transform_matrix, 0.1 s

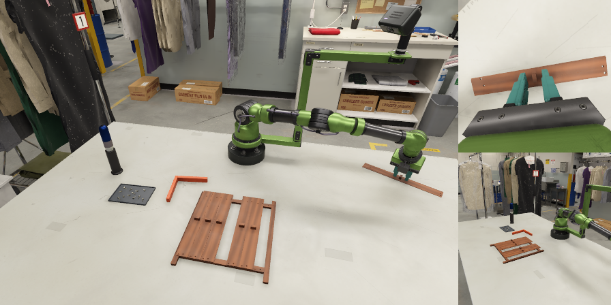R 40 630 25, -36 20 -91, 47 88 1, 30. Camera 987 174 691, -80 -21 -56, -24 97 -2
matrix: -0.806 0.472 -0.358 0.040 0.427 0.882 0.201 0.630 0.411 0.009 -0.912 0.025; gripper: 0.030

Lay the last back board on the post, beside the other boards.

matrix: -0.806 0.472 -0.358 0.040 0.427 0.881 0.201 0.630 0.410 0.009 -0.912 0.022; gripper: 0.000
